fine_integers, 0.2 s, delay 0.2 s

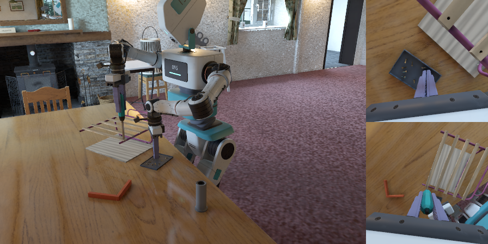R 487 47 1032, 0 1 -100, -87 -50 -1, 28. L 350 107 775, 0 0 -100, -37 -93 0, 2. Base. Camera 1086 1335 1477, -56 -76 -35, -80 60 -2
48711,4688,103218,-27141,15680,-7,2807,34989,10702,77515,30834,-5954,48,157,0,0,0

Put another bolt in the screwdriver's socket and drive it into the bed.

48714,4690,103335,-27180,15690,27,0,34939,10689,77355,30819,-5961,25,0,-17,9,3
